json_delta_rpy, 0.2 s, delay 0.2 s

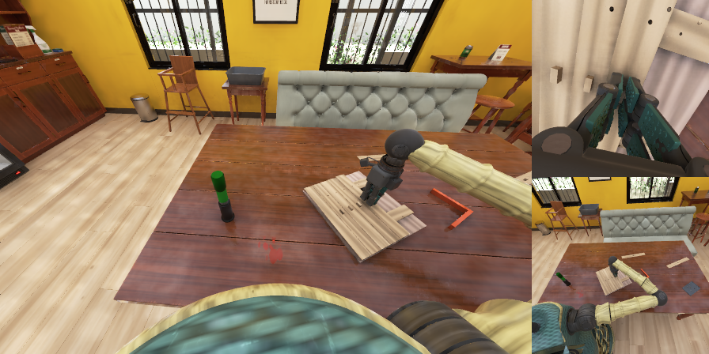R 468 -474 45, 0 1 -100, 21 -98 -1, 7. Base. Camera 131 -17 552, 71 -14 -69, -20 -98 0

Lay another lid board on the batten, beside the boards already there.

{"arm": {"position": {"x": 0.3, "y": 0.5, "z": -1.7}, "rotation": {"roll": 0.1, "pitch": 0.1, "yaw": 0.5}, "grip": 0.00}}
